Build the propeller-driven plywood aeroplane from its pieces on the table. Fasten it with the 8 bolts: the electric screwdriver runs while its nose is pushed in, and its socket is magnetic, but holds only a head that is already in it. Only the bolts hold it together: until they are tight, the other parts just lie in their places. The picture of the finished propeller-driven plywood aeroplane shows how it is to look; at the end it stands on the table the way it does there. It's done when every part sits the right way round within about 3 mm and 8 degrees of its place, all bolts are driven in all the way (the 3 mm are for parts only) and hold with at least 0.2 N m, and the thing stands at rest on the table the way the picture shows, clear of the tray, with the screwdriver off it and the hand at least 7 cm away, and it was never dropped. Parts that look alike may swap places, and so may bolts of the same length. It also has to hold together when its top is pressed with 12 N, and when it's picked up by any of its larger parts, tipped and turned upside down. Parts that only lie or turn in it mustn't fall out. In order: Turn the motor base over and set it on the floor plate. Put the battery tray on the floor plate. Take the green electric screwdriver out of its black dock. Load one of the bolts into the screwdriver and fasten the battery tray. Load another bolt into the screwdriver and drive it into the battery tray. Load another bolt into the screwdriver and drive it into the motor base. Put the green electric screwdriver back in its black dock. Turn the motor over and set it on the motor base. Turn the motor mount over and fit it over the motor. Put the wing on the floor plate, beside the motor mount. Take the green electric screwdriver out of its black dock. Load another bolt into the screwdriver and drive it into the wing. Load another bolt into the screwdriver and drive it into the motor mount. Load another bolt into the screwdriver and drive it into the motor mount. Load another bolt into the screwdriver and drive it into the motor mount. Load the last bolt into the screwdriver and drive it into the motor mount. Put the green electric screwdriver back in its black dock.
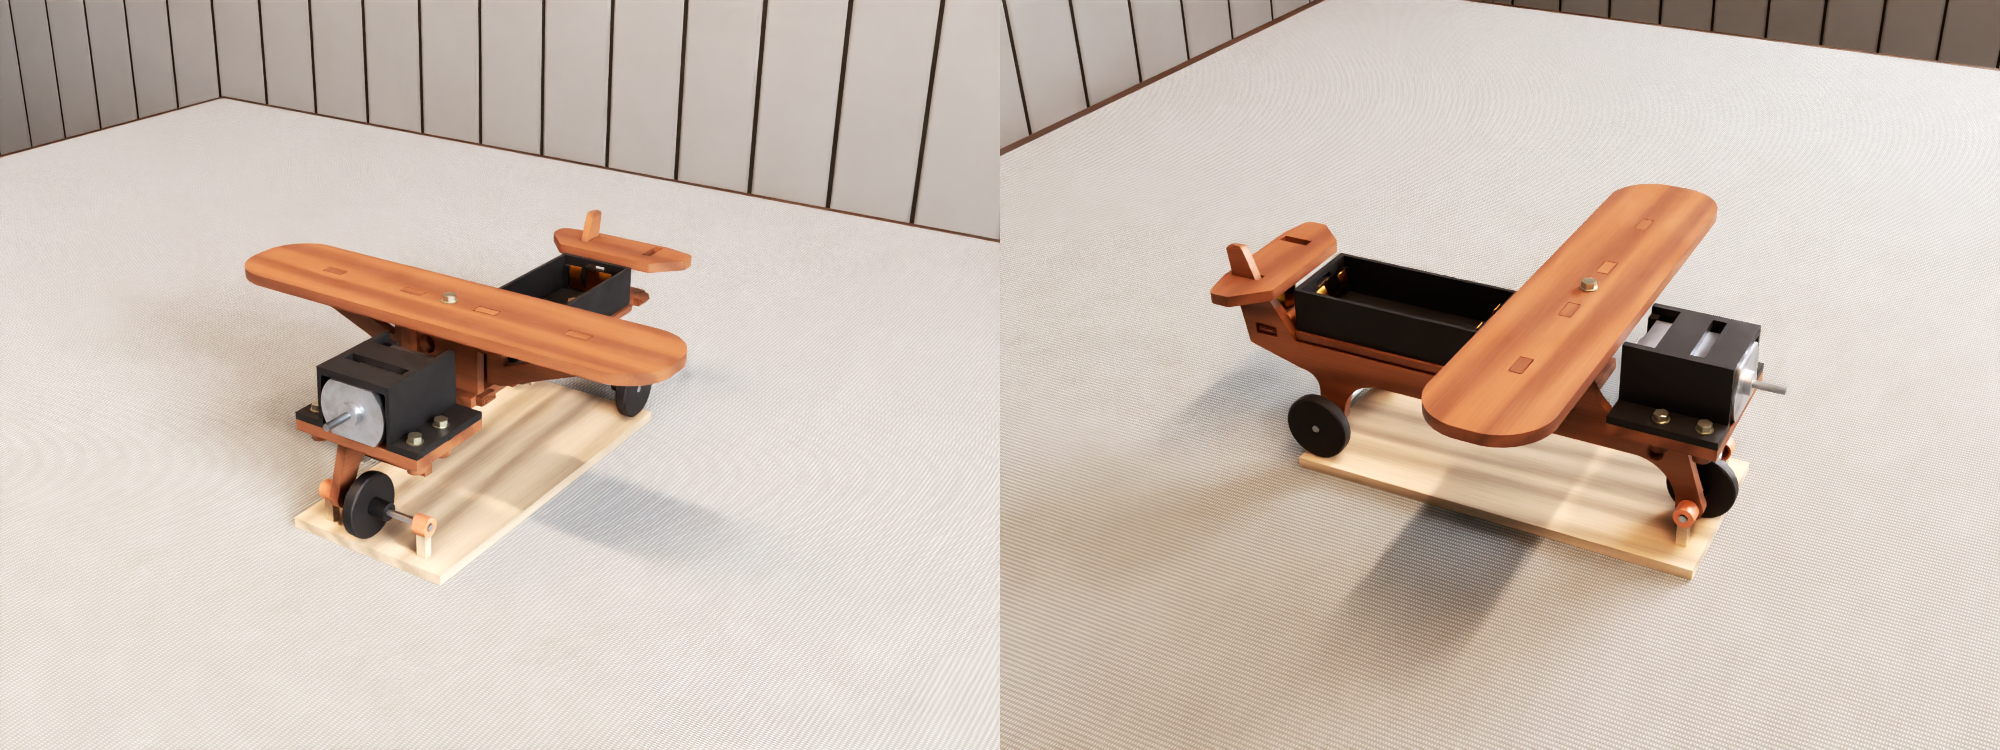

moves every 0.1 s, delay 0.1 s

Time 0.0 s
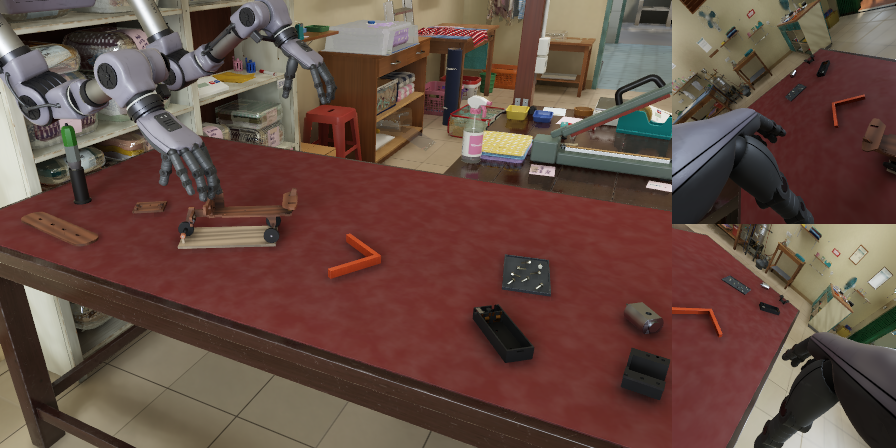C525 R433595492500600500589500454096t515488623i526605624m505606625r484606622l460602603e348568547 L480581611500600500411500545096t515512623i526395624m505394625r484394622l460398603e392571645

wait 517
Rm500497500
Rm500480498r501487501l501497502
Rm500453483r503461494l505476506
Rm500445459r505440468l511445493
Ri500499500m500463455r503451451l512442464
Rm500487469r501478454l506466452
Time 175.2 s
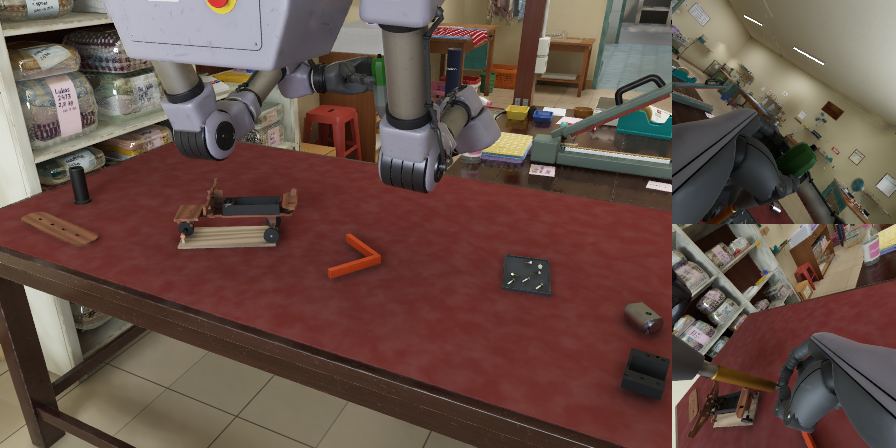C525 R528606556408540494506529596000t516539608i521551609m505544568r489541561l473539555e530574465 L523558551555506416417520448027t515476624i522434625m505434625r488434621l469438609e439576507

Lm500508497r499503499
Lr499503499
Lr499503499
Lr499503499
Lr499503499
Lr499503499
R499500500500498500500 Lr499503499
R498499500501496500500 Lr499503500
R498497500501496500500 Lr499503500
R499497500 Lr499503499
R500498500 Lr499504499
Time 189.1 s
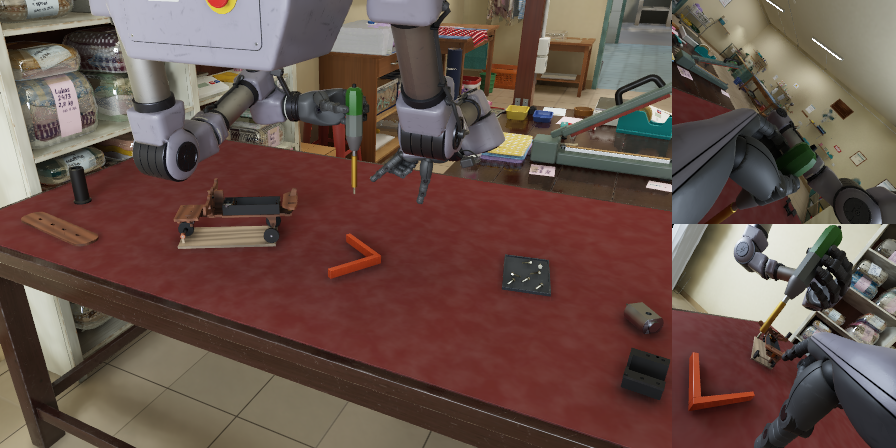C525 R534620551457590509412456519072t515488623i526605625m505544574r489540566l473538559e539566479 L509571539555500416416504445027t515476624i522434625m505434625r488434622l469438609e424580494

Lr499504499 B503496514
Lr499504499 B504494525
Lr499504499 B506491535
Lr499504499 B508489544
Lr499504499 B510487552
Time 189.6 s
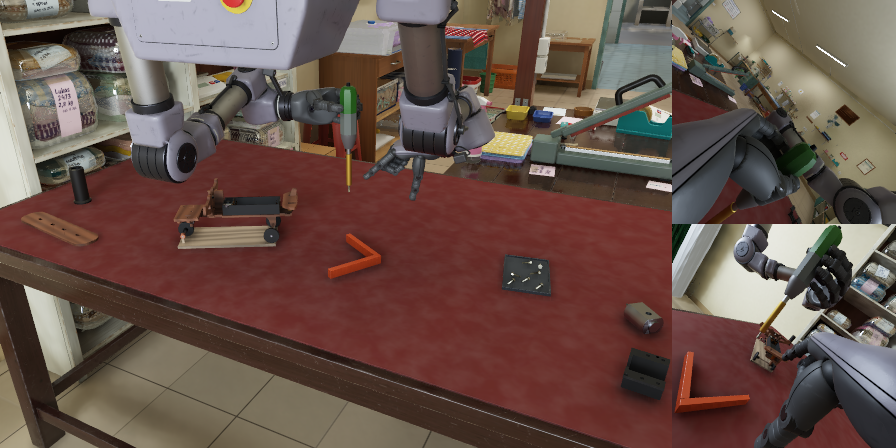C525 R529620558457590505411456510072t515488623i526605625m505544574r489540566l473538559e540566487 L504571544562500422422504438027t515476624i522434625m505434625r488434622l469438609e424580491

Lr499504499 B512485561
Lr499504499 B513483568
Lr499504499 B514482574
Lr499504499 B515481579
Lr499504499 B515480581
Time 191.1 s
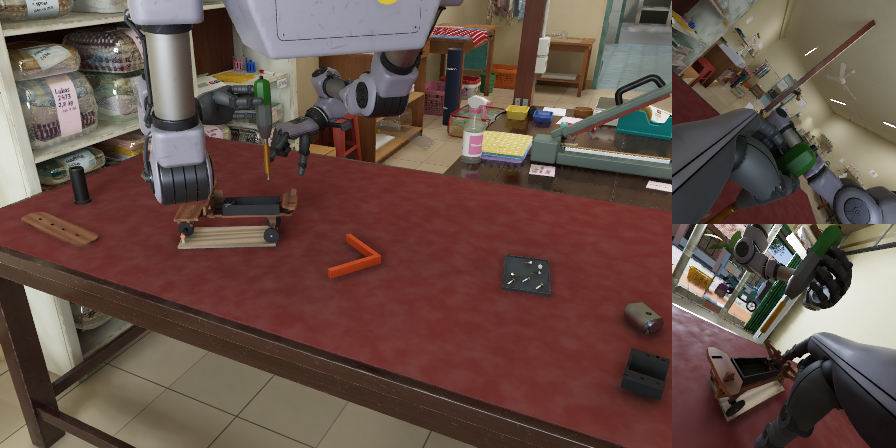C525 R462620588467590472431456442072t515488623i526605625m505544574r489540566l473538559e521566547 L455571560600500491491504400027t515476624i522434625m505434625r488434622l469438609e438580465

Lr499504499 B508489545
Lr499504499 B507491536
Lr499504499 B505493528
Lr499504499 B503495517
Lr499504499 B501498508
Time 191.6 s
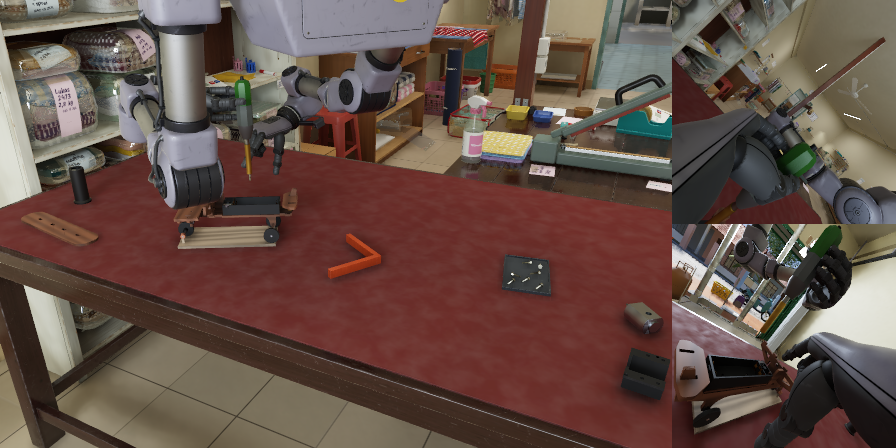C525 R450620587470590468438457434072t515488623i526605625m505544574r489540566l473538559e514566554 L447571559600500503503504400027t515476624i522434625m505434625r488434622l469438609e442580463

Lr499504499
Lr499504499
Lr499504499
Lr499504499
Lr499504499
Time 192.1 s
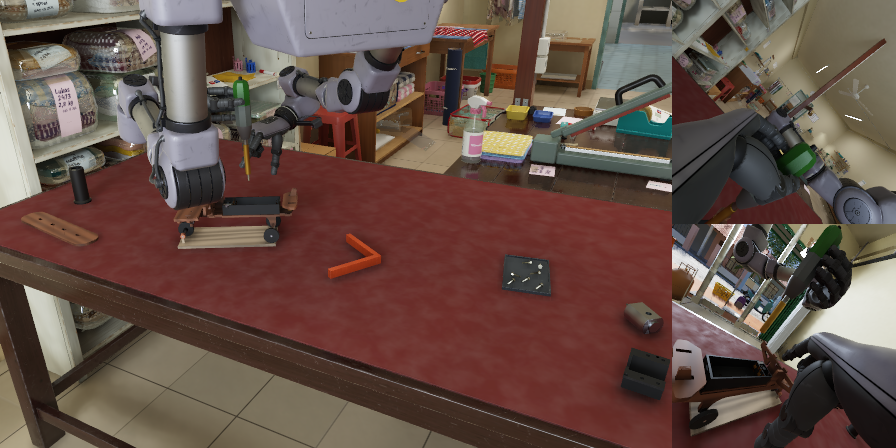C525 R450620587470590468439456434072t515488623i526605625m505544574r489540566l473538559e514566554 L447571559600500504504504400027t515476624i522434625m505434625r488434622l469438609e442580463

Lr499504499
Lr499504499
Lr499504499
Lr499504499
Lr499504499
Lr499504499
Lr499504499
Lr499504499
Lr499504499
Lr499504499
Lr499504499
Lr499504499
Lr499504499
R500502499 L501501501r499504499
R503508493 L507506504r499504499
R506517486 L513513509r499504499
R511525478500499500500 L520521513500499500500m500507498r499504499
R512529476 L521525514r499504499
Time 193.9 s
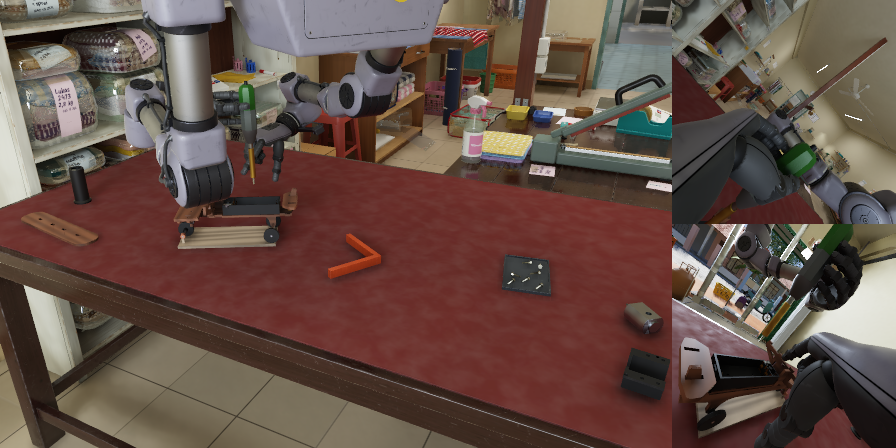C525 R452626582471590468439456434072t515488623i526605625m505544574r489540566l473538559e516568550 L452576562600500504504504400027t515476624i522434625m505434625r488434622l469438609e448580466

R510530480500499500500 L516528511500499500500r499504499
R506527488 L508527506r499504499
R501524495 L501525503r499504499
R500520499 L499520501r499504499
R500512501 L499512500r499504499
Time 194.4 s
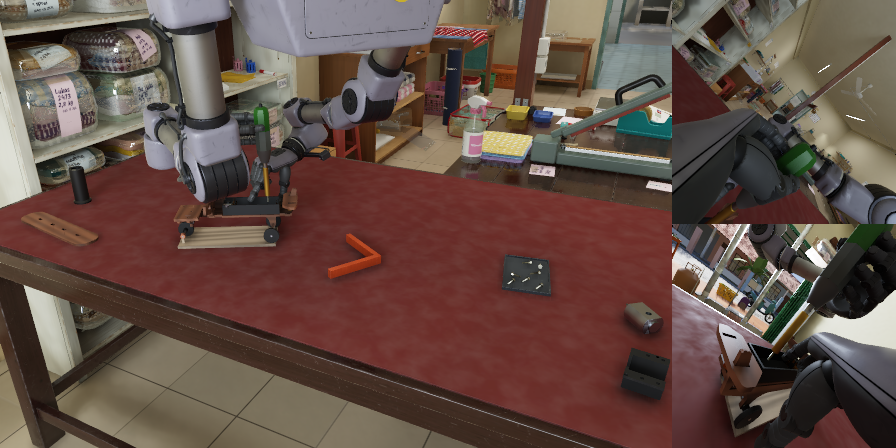C525 R455639576471590467440456433072t515488623i526605625m505544574r489540566l473538559e516569548 L456588565600499505505505400027t515476624i522434625m505433625r488434622l469438609e451580469

Lr499504499
Lr499504499
R500500500 L500499500r499504499
Lm500508497r499504499
Lr499504499
Lr499504499
Lr499504499
Lr499504499
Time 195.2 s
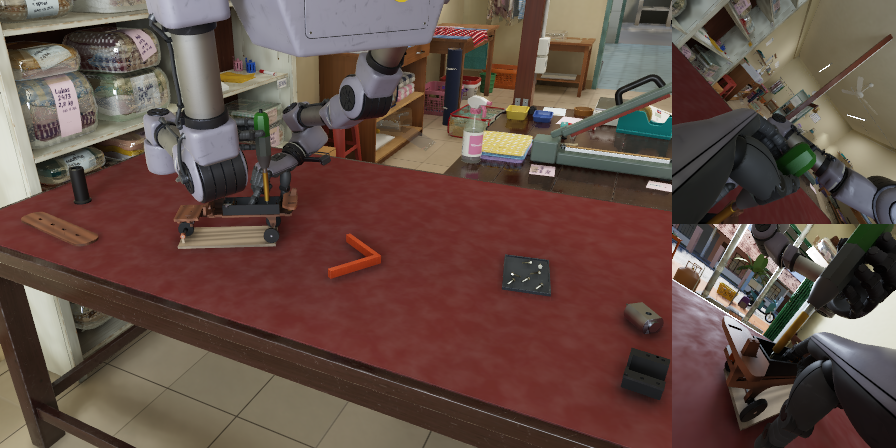C525 R455641576471590468439456433072t515488623i526605625m505544574r489540566l473538559e515568550 L456590565600500505505504400027t515476624i522434625m505434625r488434622l469438609e450580470

Lr499504499
Lr499504499
Lr499504499
Lr499504499
Lr499504499
Lr499504499
Lr499504499
Lr499504499
Lr499504499
Lr499504499
Lr499504499
Lr499504499
Lr499504499
Lr499504499
Lr499504499
Lr499504499
Lr499504499
Lr499504499
Lr499504499
Lr499504499
Lr499504499
Lr499504499
Lr499504499
Lr499504499
Lr499504499
Lr499504499
Lr499504499
L500500500i499520493r499504499
L500501499r499504499
L501502499r499504499
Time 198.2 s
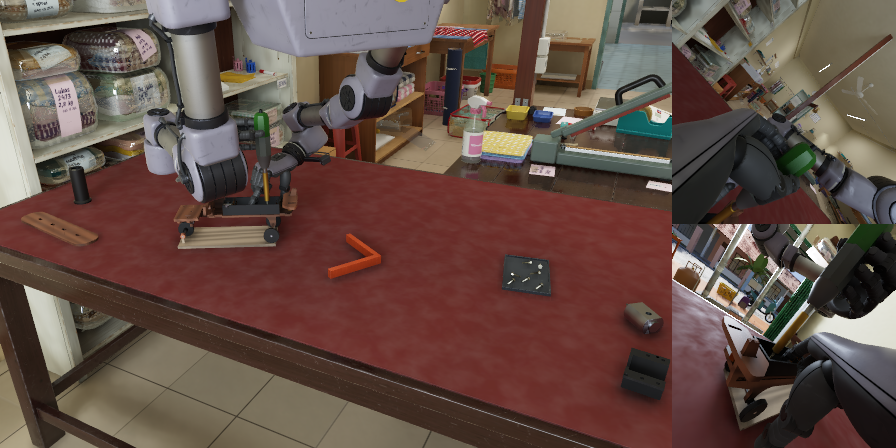C525 R455641576471590468439456433072t515488623i526605625m505544574r489540566l473538559e515568550 L456591565600500505505504400027t515476624i522434625m505434625r488434622l469438609e450580469

L500502499r499504499
L500502500r499504499
L500502501r499504499
L500502501r499504499
Lr499504499
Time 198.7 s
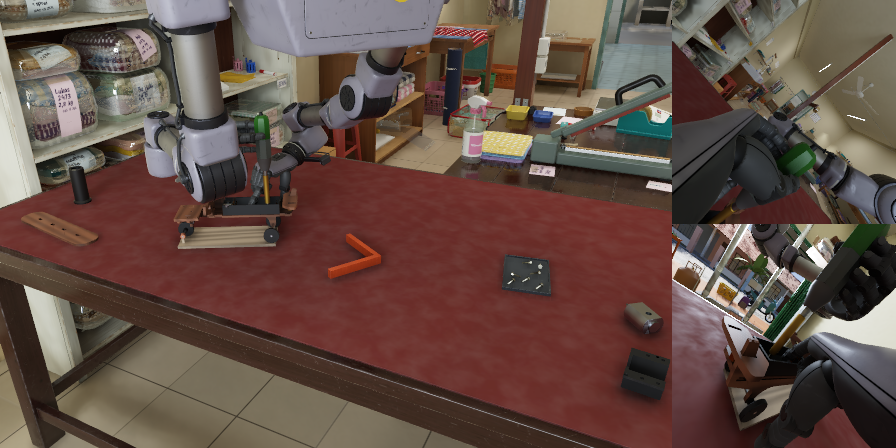C525 R455641576471590468439456433072t515488623i526605625m505544574r489540566l473538559e515568550 L456592565600499505505504400027t515476624i522434625m505434625r488434622l469438609e450580470

Lr499504499
Lr499504499
L500500500r499504499
Lr499504499
Lr499504499
Lr499504499
Li499520493r499504499
Li499520493r499504499
Li499520493r499504499
Li499520493r499504499
Li499520493r499504499
L500500500i499520493r499504499
L500502500i499520493r499504499
L500504500i499520493r499504499
L500505501i499520493r499504499
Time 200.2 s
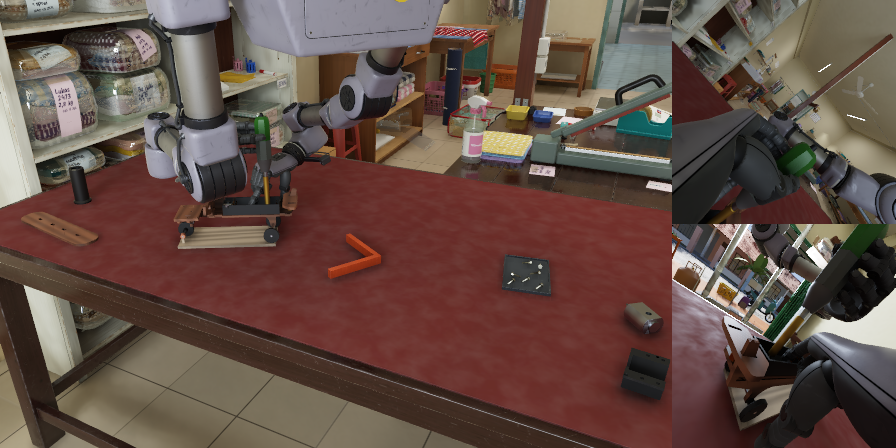C525 R455641576471590468439456433072t515488623i526605625m505544574r489540566l473538559e515568550 L456593565600500505505504400027t515476624i522434625m505434625r488434622l469438609e450580470

L500505501i499520493r499504499
L500504500i499520493r499504499
L499505500i499520493r499504499
L500505499t504467488r499504499
L500504499r499504499
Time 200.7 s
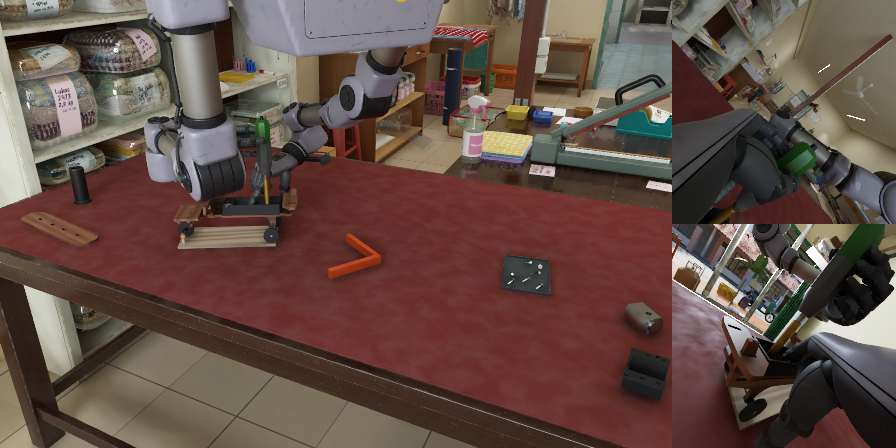C525 R455641576471590468439456433072t515488623i526605625m505544574r489540566l473538559e515568550 L456595565600499505505505400027t516475624i522434625m505434625r488434622l469438609e449580470

Lt503467488r499504499
Lr499504499
L500503499r499504499
L500504499r499504499
Lr499504499
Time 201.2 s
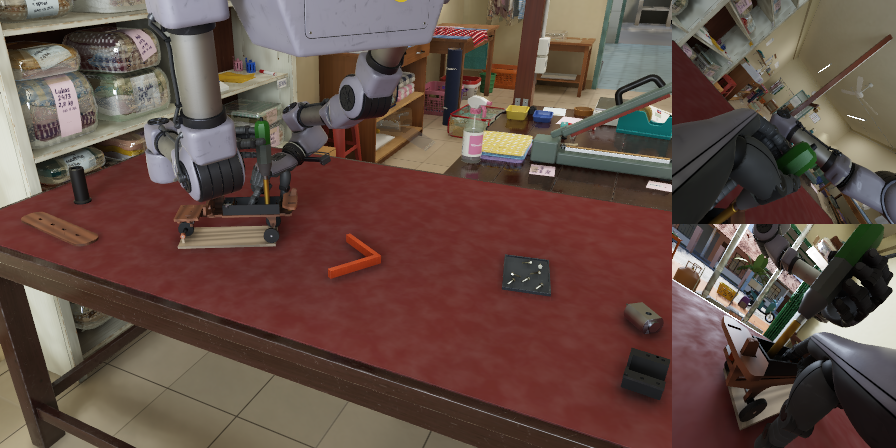C525 R455641576471590468439456433072t515488623i526605625m505544574r489540566l473538559e515568550 L456595565600499505505505400027t516475624i522434625m505434625r488434622l469438609e449580470

Lr499504499
Lt502467488r499504499
L500504498r499504499
Lr499504499
Lr499504499
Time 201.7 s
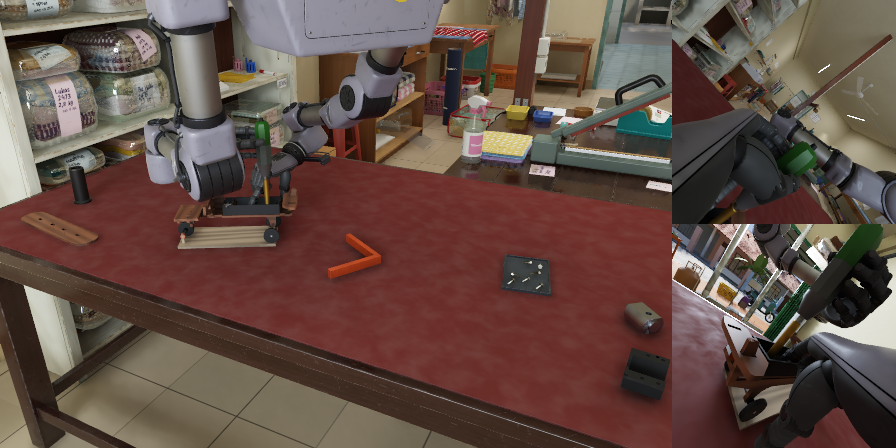C525 R455641576471590468439456433072t515488623i526605625m505544574r489540566l473538559e515568550 L456596565600499505505505400027t516475624i522434625m505434625r488434622l469438609e449580470

L501504499r499504499
Lr499504499
Lr499504499
Lr499504499
L500504499r499504499
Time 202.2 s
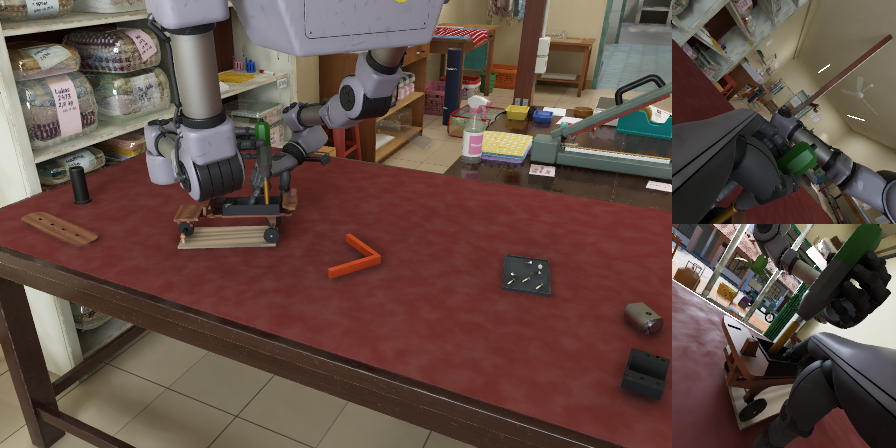C525 R455641576471590468439456433072t515488623i526605625m505544574r489540566l473538559e515568550 L456596565600499505505505400027t516475624i522434625m505434625r488434622l469438609e449580470

Lt502467488i499520493r499504499
Lr499504499
L500504498r499504499
Lr499504499
Lt501467488r499504499
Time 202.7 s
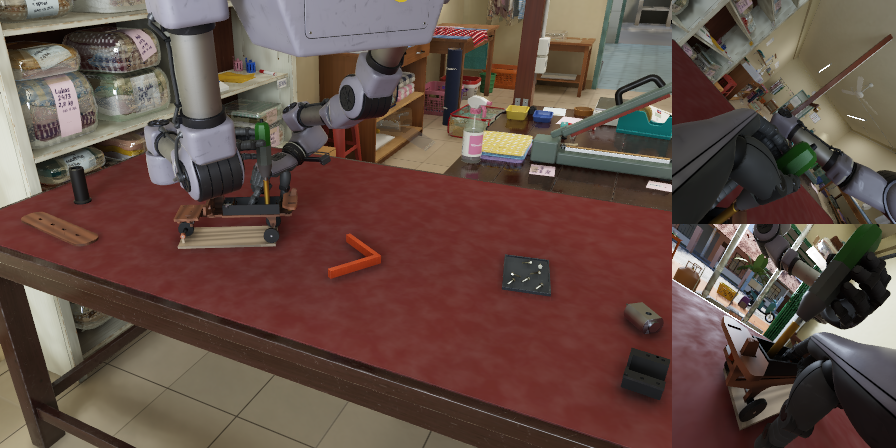C525 R455641576471590468439456433072t515488623i526605625m505544574r489540566l473538559e515568550 L456596565600499505505505400027t516475624i522434625m505434625r488434622l469438609e449580470

Li499520493r499504499
Li499520493r499504499
L500504499i499520493r499504499
Li499520493r499504499
Li499520493r499504499
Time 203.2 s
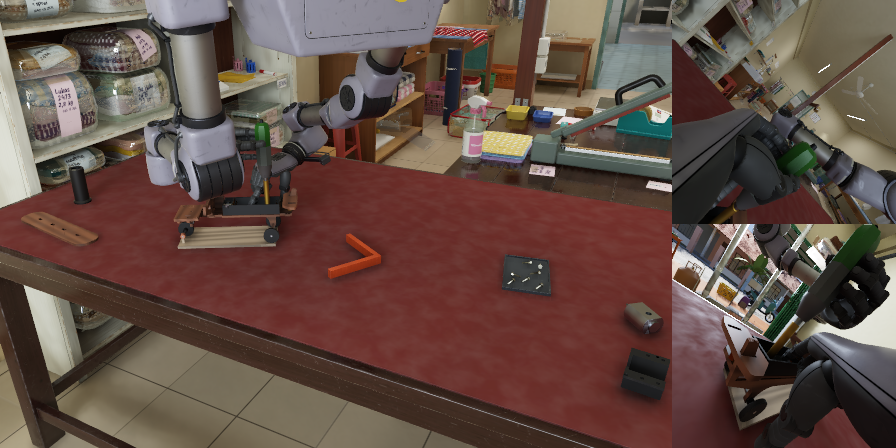C525 R455641576471590468439456433072t515488623i526605625m505544574r489540566l473538559e515568550 L456597565600499505505505400027t516475624i522434625m505434625r488434622l469438609e449580470

L501504498i499520493r499504499
Li499520493r499504499
Li499520493r499504499
Li499520493r499504499
L500504499i499520493r499504499
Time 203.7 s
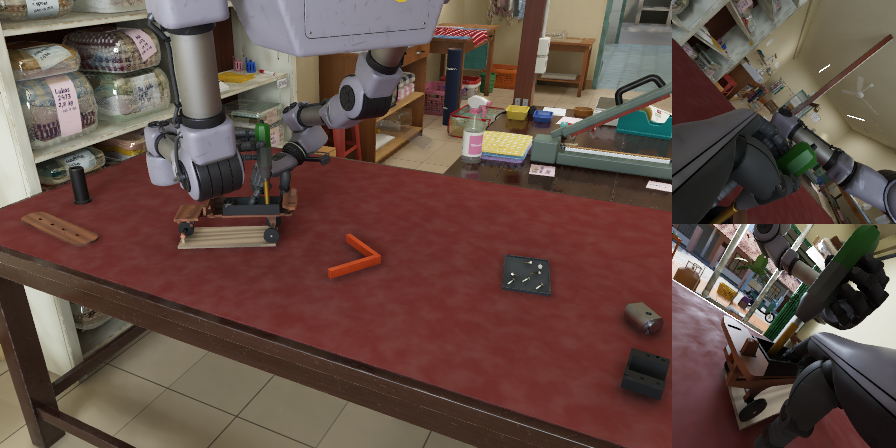C525 R455641576471590468439456433072t515488623i526605625m505544574r489540566l473538559e515568550 L456597565600499505505505400027t516475624i522434625m505434625r488434622l469438609e449580470

Li499520493r499504499
Li499520493r499504499
L500504498i499520493r499504499
Lt501467488i499520493r499504499
Lt501465487m500506499r499503499
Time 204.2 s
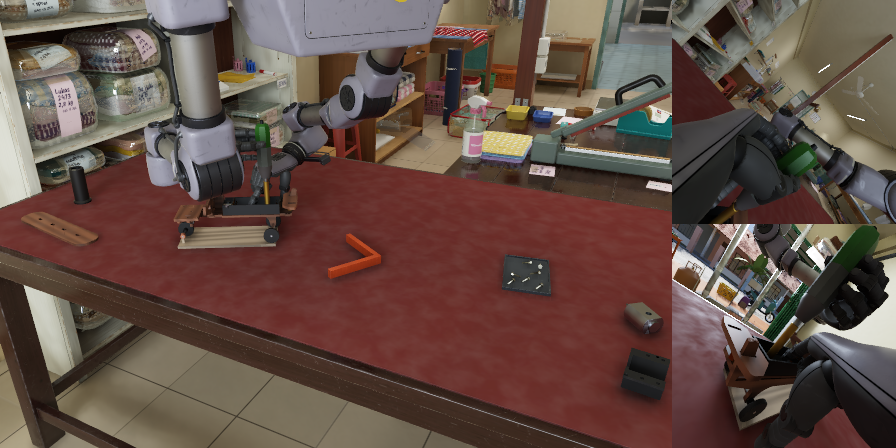C525 R455641576471590468439457433072t515488623i526605625m505544574r489540566l473538559e515568550 L456597565600499505505505400027t516477625i522435625m505435624r488435621l469438609e449580470

Li499519493r499503499
Li499520493m500507498r499504499
Li499520493r499504499
Lt501467488i499520493m500508497r499504499
Li499520493r499504499
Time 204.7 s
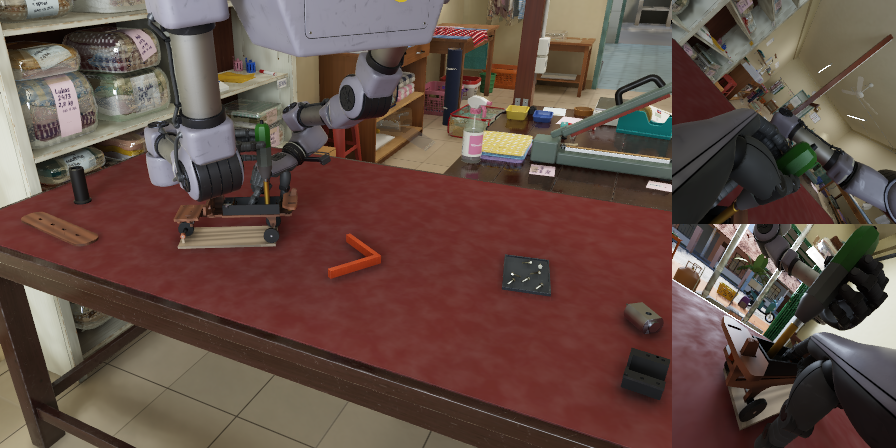C525 R455641576471590468439456433072t515488623i526605625m505544574r489540566l473538559e515568550 L456597565600499505505505400027t516476624i522433625m505434625r488434622l469438609e449579471

Li499520493r499504499
Li499520493r499504499
Li499520493r499504499
Li499520493r499504499
Li499520493r499504499
Li499520493r499504499
Li499520493r499504499
Lt500467488i499520493r499504499
Li499520493r499504499
Li499520493r499504499
Li499520493r499504499
R500501500 Li499520493r499505499
R500504500 Li499520493r499505498
R500506500 Li499520493r499505498
R500507499 Li499520493r499504499
R500506499 Li499520493r499504499
R500505500 L500501498i499520493r499504499
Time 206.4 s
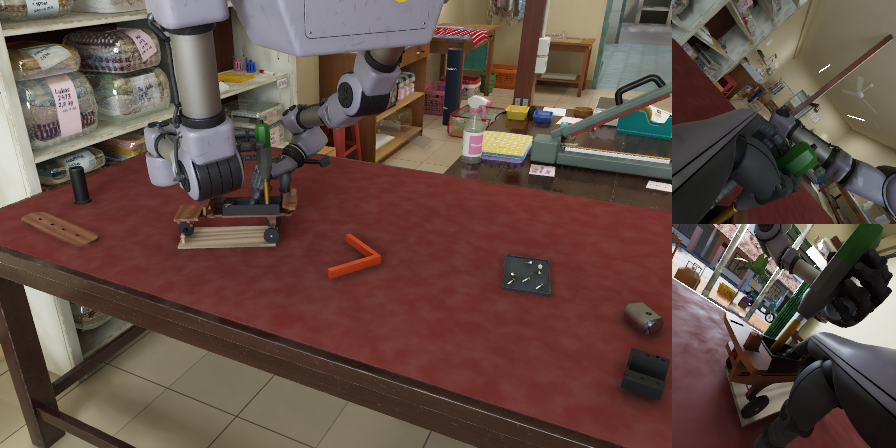C525 R455643576471590468440456433072t515488623i526605625m505544574r489540566l473538559e514567552 L456597565600499505505505400027t516476624i522434625m505434625r488434622l469438609e449579471

R501505500 L500498498i499520493r499504499
L500497499i499520493r499504499
Ri499497501 L500496499i499520493r499504499
Ri499495501 L500495499i499520493r499505498
Ri499495502 L500493499t502467488i499520493r499505498
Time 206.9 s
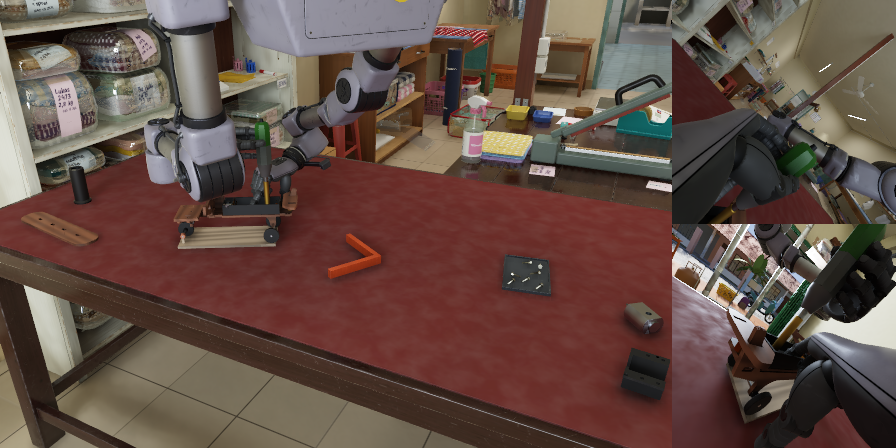C525 R455644576470590467440456434073t515488623i526608623m505544574r489540566l473538559e513565554 L456596565600500505505504400027t514476624i522434625m505433625r488434622l469438609e449580470

R500502499i499494502 L500491501i499520493r499505498
L500492501t503467488i499520493r499504499
Ri499493502 L500493500t505467488i499519493r498505498l500502500
L500493499i499519493r498505498l500502500
Ri499493502 L501494500i499519493r498505498
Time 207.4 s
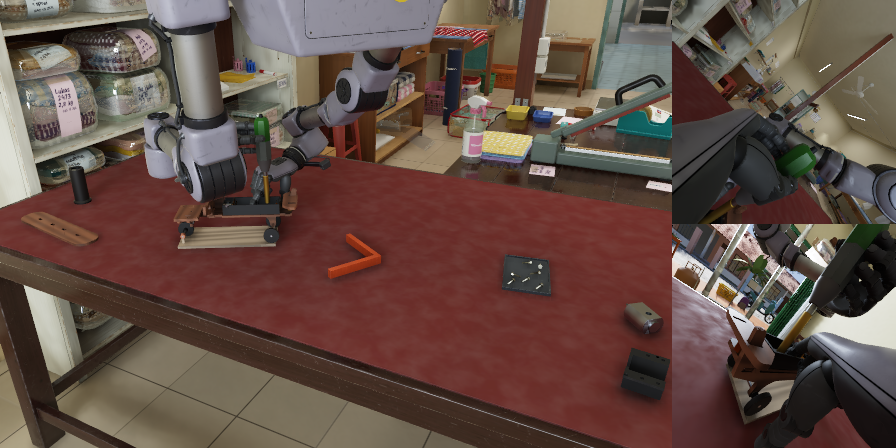C525 R455644576470590467440455434073t515488623i526607624m505544574r489540566l473538559e513565554 L456592565600500505505504400027t513476624i522434625m505433625r487432622l469438609e450580469

L501495500t505467488i499519493r498504499
Ri499492502 L500497500i499519493r498504499l500501500
Lt506467488i499519493r498504499l499501500
Ri499491502 Li499519493r498504499l499501500
Li499519493r498504499l499501500
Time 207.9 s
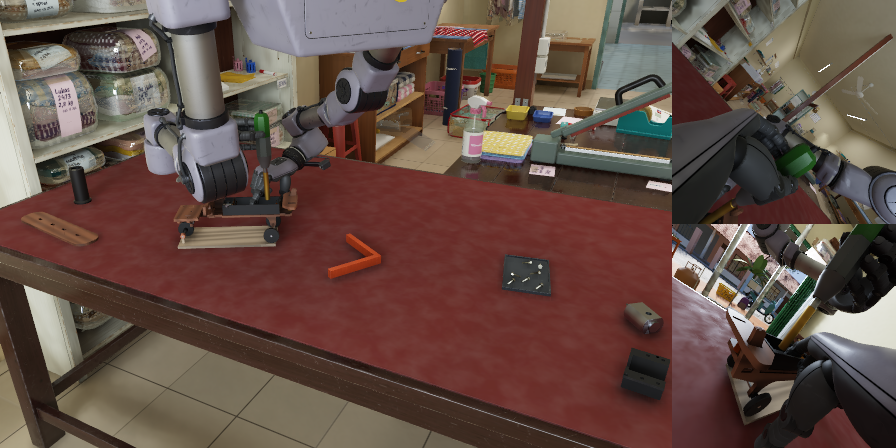C525 R455644576470589467440455434073t515488623i526606624m505544574r489540566l473538559e513565554 L456590565600500505505504400027t513476624i522434625m505433625r487432621l469438609e450580469

Ri499489503 Lr498504499l499501500
Ri498487504 Lr498504499l499501500
Ri498485504 Lt506467488r498504499l499501500
Lr498504499l499501500
Lr498504499l499500500
Li499520493r498504499l499500500
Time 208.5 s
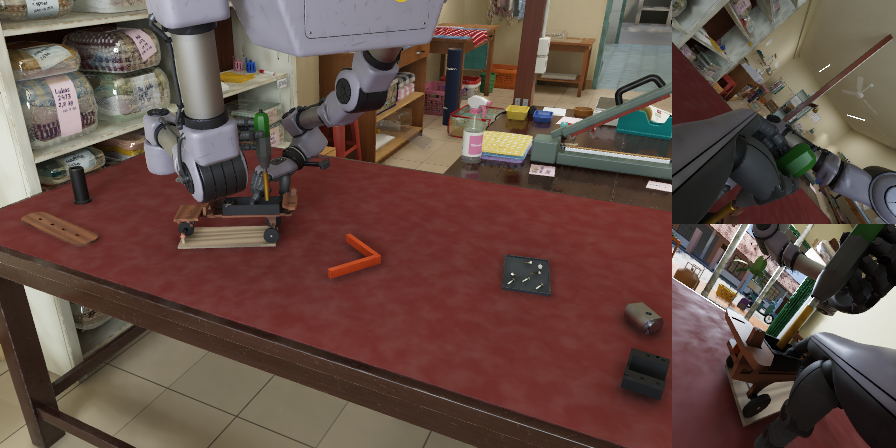C525 R455643576470589466440455434072t515488623i526604624m505544574r489540566l473538559e513565554 L456590565600500505505504400027t514476624i522434625m505433625r487433621l469439610e450580469

Li499520493r498504499l499500500
Li499520493r498504499l499500500
Li499520493r498504499l499500500
Li499520493r498503499l499501500
Li499520493r498503499l499501500
Lt506467488i499520493r498503499l498501500
Li499520493r498503499l498500500
Li499520493r498503499l498500500
Li499520493r498503499l498500500
Li499520493r498503500l498501500
Li499520493r498503500
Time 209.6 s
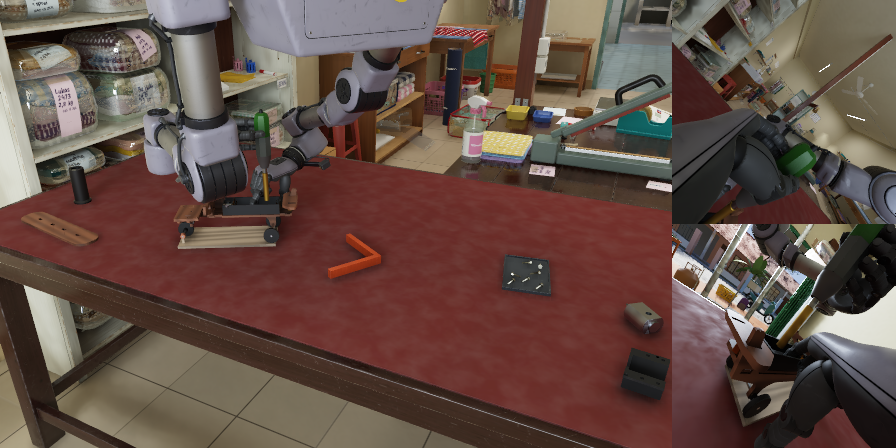C525 R455643576470589466440455434072t515488623i526604624m505544574r489540566l473538559e513565554 L456590565600500505505504400027t515476624i522434625m505433625r487433621l469439609e450580469

Li499520493r498503499
Li499520493r498504499
Li499520493r498504499
Li499520493r498503499
Li499520493r498503499
Li499520493r498503499
Li499520493r498503499
Li499520493r498503499
Li499520493r498503500
Li499520493r498502500
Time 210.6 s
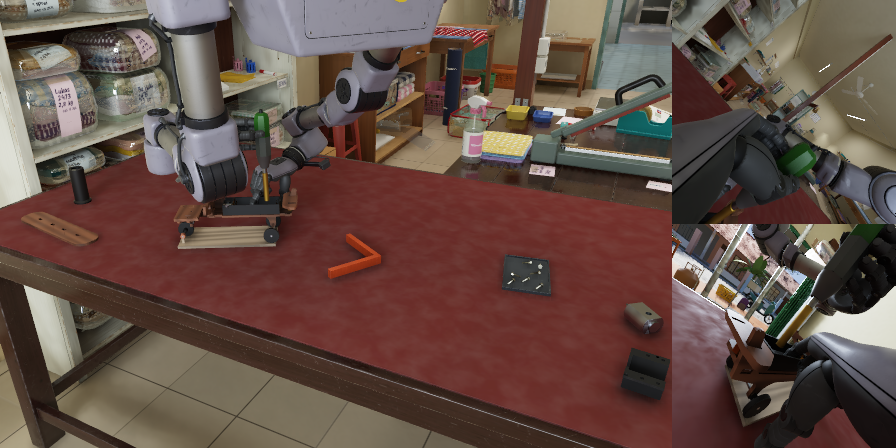C525 R455643576470589466440455434072t515488623i526604624m505544574r489540566l473538559e513565554 L456590565600500505505504400027t515476624i522434625m505433625r487433621l469439609e450580469

Li499520493r498503499
Li499520493r498504499
Li499520493r498503499
Li499520493r498503499
Li499520493r498503499
Li499520493r498503499
Li499520493r498503500
Li499520493r498503500
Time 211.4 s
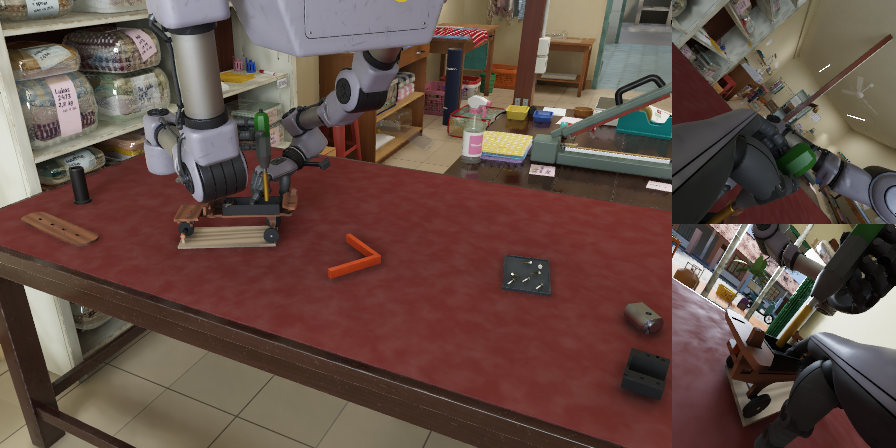C525 R455643576470589466440455434072t515488623i526604624m505544574r489540566l473538559e513565554 L456590565600500505505504400027t515476624i522434625m505433625r487433621l469439609e450580469

Li499520493r498503499
Li499520493r498504499
Li499520493r498504499
Li499520493r498503499
Li499520493r498503499
Li499520493r498503499
Li499520493r498503499
Li499520493r498503499
Lt506466488i499520493r498503499
Li499520493r498503500
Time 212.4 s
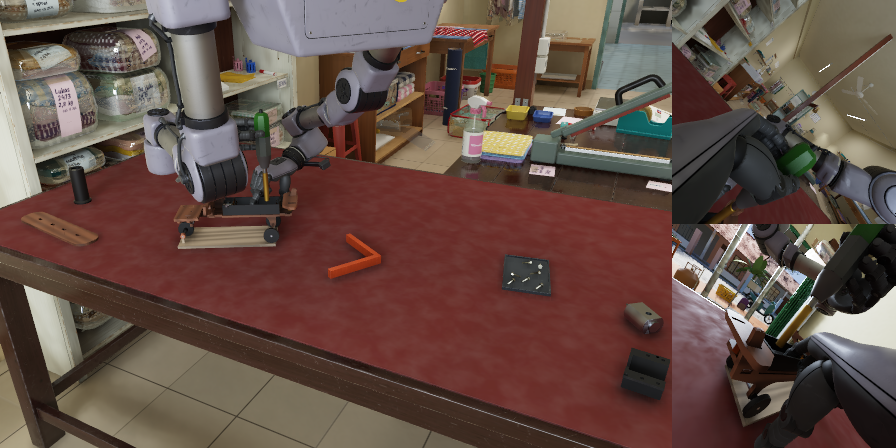C525 R455643576470589466440455434072t515488623i526604624m505544574r489540566l473538559e513565554 L456590565600500505505504400027t515476624i522434625m505433625r487433621l469439609e450580469

Li499520493r498502500
Li499520493r498503500
Li499520493r498504499
Li499520493m500509497r498504499
Li499520493r498504499
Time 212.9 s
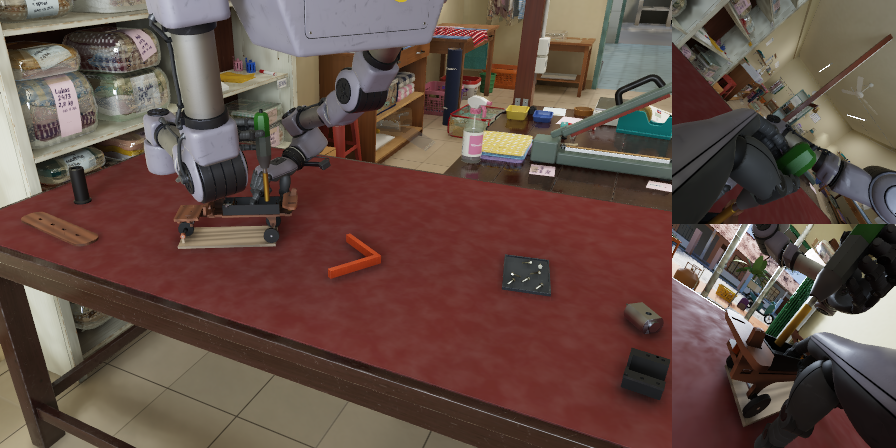C525 R455643576470589466440455434072t515488623i526604624m505544574r489540566l473538559e513565554 L456590565600500505505504400027t516476625i522433625m505433625r488434622l469439609e450580469

Li499520493r498503499
Li499520493r498503499
Lt504467488i499520493r498503499
Li499520493r498503499
Li499520493m500508497r498502500
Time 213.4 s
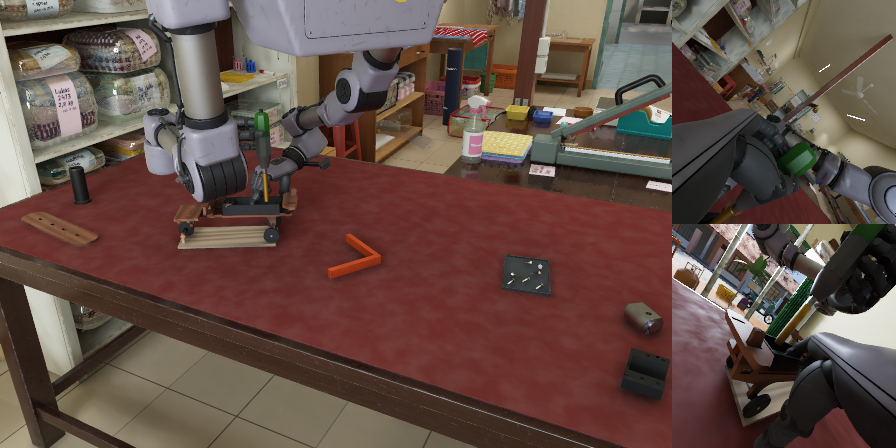C525 R455643576470589466440455434072t515488623i526604624m505544574r489540566l473538559e513565554 L456590565600500505505504400027t516476625i522434625m505434625r488434621l469439609e450580469

Li499520493r498503500
Li499520493r498503499
Li499520493r498504499
Li499520493r498504499
Li499520493r498503499
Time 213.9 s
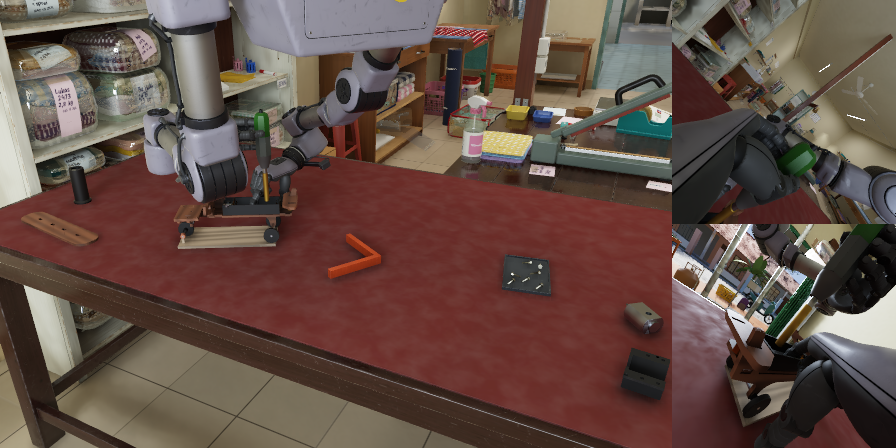C525 R455643576470589466440455434072t515488623i526604624m505544574r489540566l473538559e513565554 L456590565600500505505504400027t515476625i522434625m505433625r488434622l469439609e450580469

Li499520493r498503499
Li499520493r498503499
Li499520493r498503499
Li499520493r498503499
Li499520493r498503499
Li499520493r498503500
Li499520493r498503500
Li499520493r498503499
Li499520493r498504499
Li499520493r498504499
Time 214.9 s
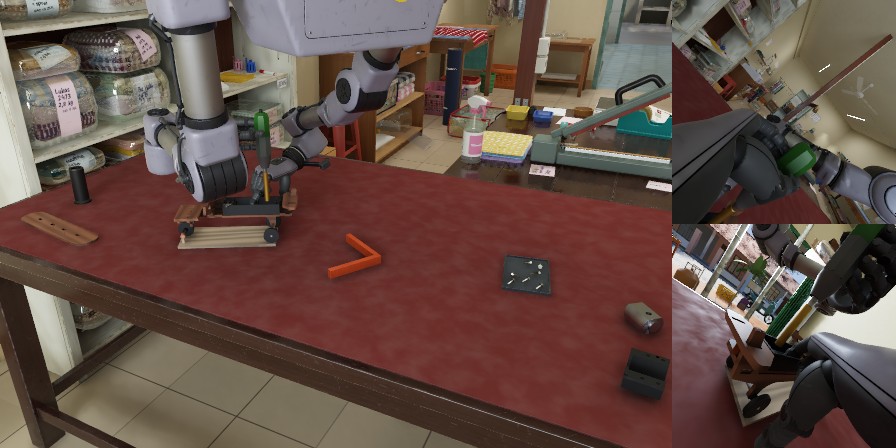C525 R455643576470589466440455434072t515488623i526604624m505544574r489540566l473538559e513565554 L456590565600500505505504400027t515476625i522434625m505433625r487434622l469439609e450580469

Li499520493r498503499
Li499520493r498503499
L500498500i499520493r498503499
L500490500i499520493r498503499
L499480500i499520493r498503499
L498468502501499500500i499520493r498503499
L496461504502498501500i499520493r498503500
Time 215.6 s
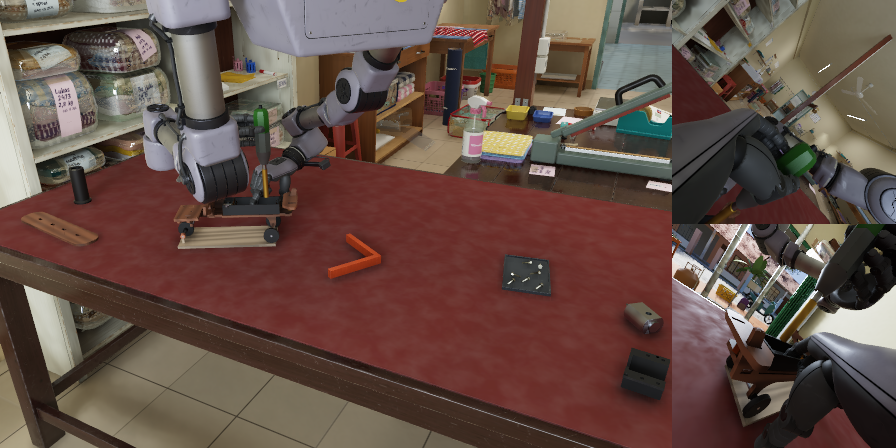C525 R455643576470589466440455434072t515488623i526604624m505544574r489540566l473538559e513565554 L456587565600500505505504400027t515476625i522434625m505433625r487434621l469439609e451580469

L490458510505497502500i499520493r498502500
R501502500 L483460516507495502500i499520493r498503499
R501493500501500499500 L479461520508494502500i499520493r498504499
R501482500501500500500 L479463520508494502500i499520493r498503499
R503474501 L483470517507495502500i499520493r498503499
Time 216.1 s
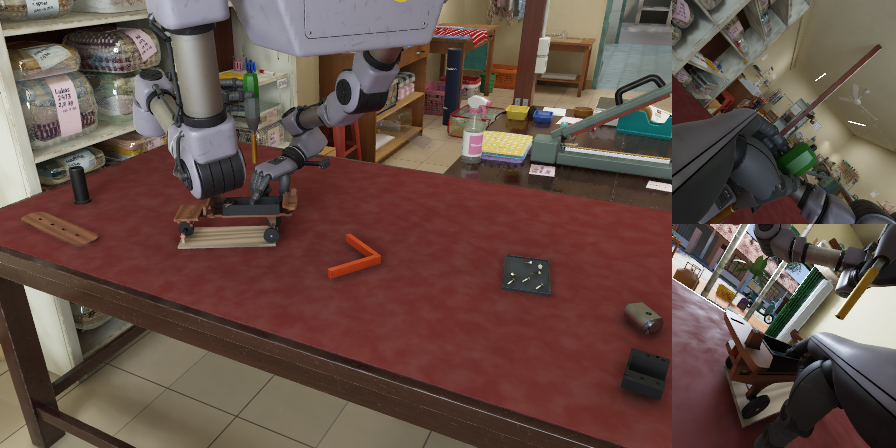C525 R455641576470589467440455434067t515488623i525596627m505544574r489540566l473538559e515568551 L449565572599503513512514402027t515476625i522434625m505433625r487434621l469439609e447579474

R504472502502500500500t500507502 L488478512505496502500i499520493r498503499
R510478506505499501500t500511502i500501499 L495489506503498501500i499520493r498503500
R519484512509498502500t500513501i500499498 L499496502i499520493r498502500
R529485521514497504500t500512498i500496496 Li499520493r498503499
R535485527519497505500t500510492i499493492 Lr498504499
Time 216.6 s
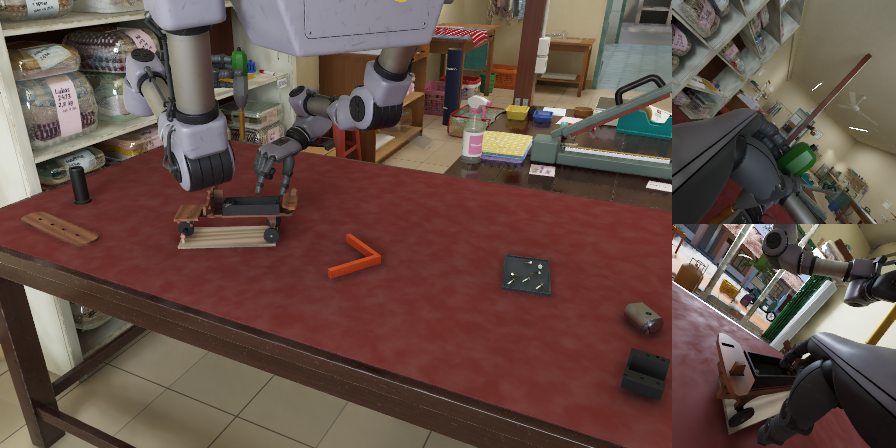C525 R461630580468592475442461429052t515500625i524590626m505544574r489540566l473538559e524574544 L444558576598504517516521404027t515476625i522434625m505433625r487433622l469439609e444578477

R539487528520496505500t500510488i499492488 Lr498503499
R542488527520495504500t500510487i499491487 Li499520493r498503499
R543491522518494503500t500510491i499491491 Li499520493r498503499
R545494517517493501500t500510496i499491497 Li499520493r498503500
R548499511515492499500t500510498i499490499 Li499520493r498502500
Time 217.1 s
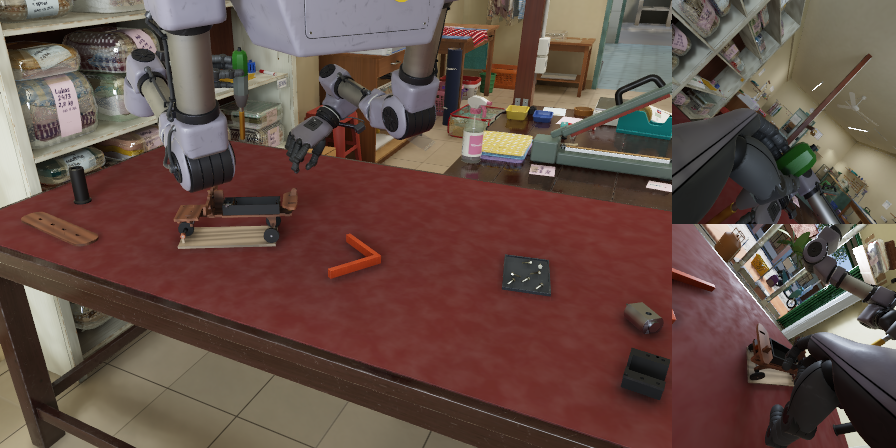C525 R478624593463593502450481416029t515516610i524576610m505544574r489540566l473538559e540576543 L444558576598504517516521404027t515476625i522434625m505433625r488434621l469439609e444578477

R550501508513491498500t500510500i499490500 Li499520493r498503499
R552505503510491497500t500509500i499495500 Li499520493r498504499
R553507499508491496500i499495500 Li499520493r498503499
R554508496506491494500t500501500i500499500 Li499520493r498503499
R551508495505491494500t501495499i500496499 Li499520493r498503499
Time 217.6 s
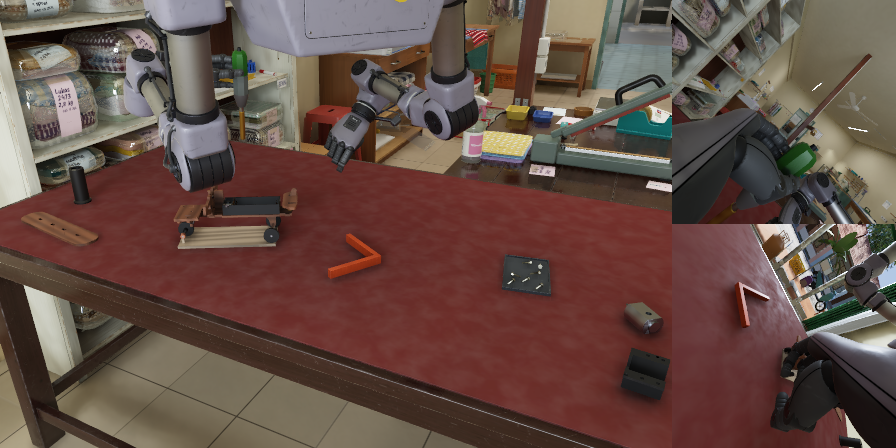C525 R507626597465592517465504406008t515531609i522563610m505544574r489540566l473538559e566574541 L444558576598504517516521404027t515476625i522434625m505433625r488434622l469439609e444578477

R551509495503492494500t501499498i500492497m500500497r500500497l500500498 Li499520493r498503499
R552510494502492493500t501504497i499490496 Li499520493r498503500
R552510493500493492500t500507498m500500497r500500497l500500497 Li499520493r498502500
R551510492499494492500t500506499m500500497r500500497 Li499520493r498503499
R551510491498495492500t499500502i500507503m500500503r500500503l500500502 Li499520493r498504499
